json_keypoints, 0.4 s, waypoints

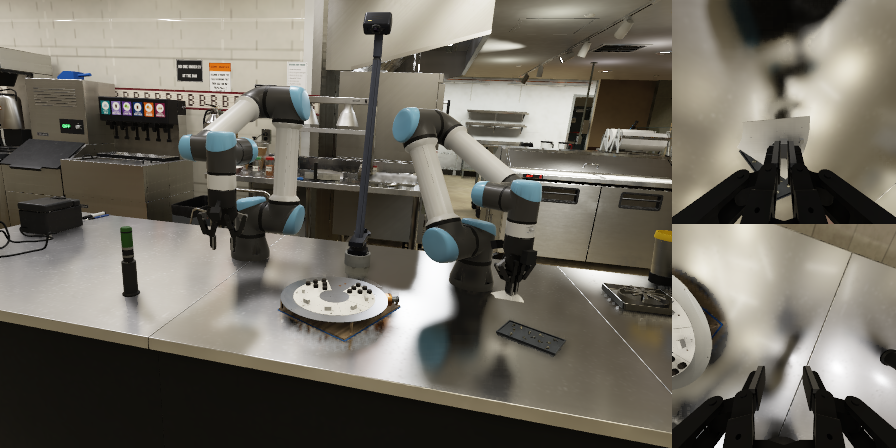R 493 -303 194, 0 0 -100, 29 -96 0, 42. L 319 497 106, 0 2 -100, -53 85 2, 7. Camera 1476 230 532, -95 -21 -25, -23 97 5
{"right": {"points": [493.7, -302.7, 313.7, 484.6, -272.9, 193.7, 502.4, -332.5, 193.7]}, "left": {"points": [319.7, 494.6, 226.4, 312.0, 508.0, 106.7, 326.3, 485.1, 106.2]}}

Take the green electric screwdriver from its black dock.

{"right": {"points": [500.7, -412.5, 347.9, 503.0, -379.1, 227.8, 497.5, -446.7, 228.0]}, "left": {"points": [320.3, 375.9, 232.6, 309.7, 385.7, 112.7, 329.7, 369.0, 112.5]}}
